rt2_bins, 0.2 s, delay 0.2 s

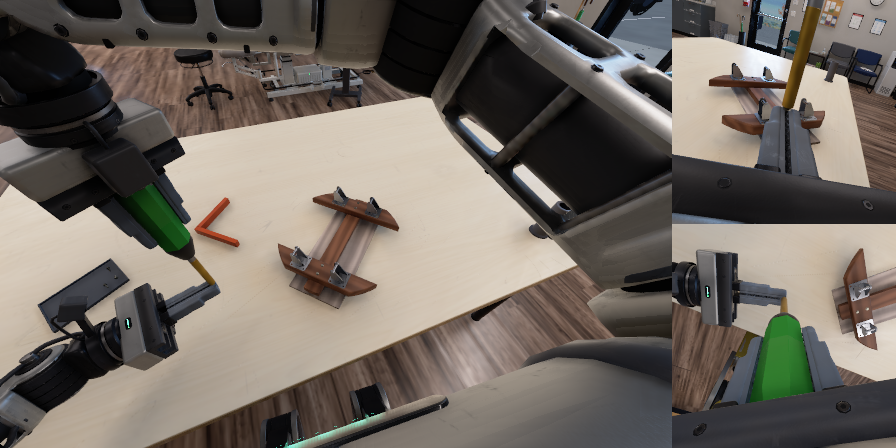R 342 131 304, 0 0 -100, 68 -74 -1, 33. L 338 139 142, 37 -93 -1, -93 -37 0, 2. Base. Head -15 50. Camera 115 -20 521, 62 -17 -77, -26 -97 0

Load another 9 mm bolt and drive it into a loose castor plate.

0 128 128 127 128 128 57 201 128 128 128 128 128 128 255 128 128 128 128 128
